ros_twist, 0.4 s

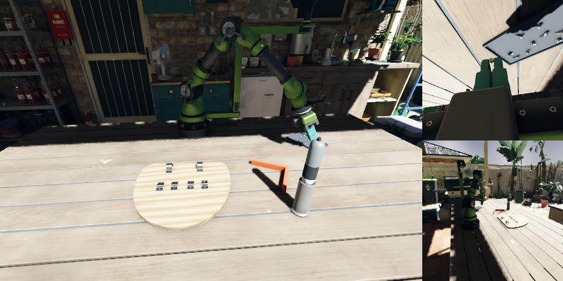R 234 482 62, 3 48 -88, -100 6 -1, 6. Camera 906 29 422, -88 5 -47, 7 100 -2

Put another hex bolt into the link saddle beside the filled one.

twist: {linear: {x: 0.097, y: -0.192, z: 0.005}, angular: {x: -0.01, y: 0.01, z: -0.47}}
gripper: {position: 0.006}
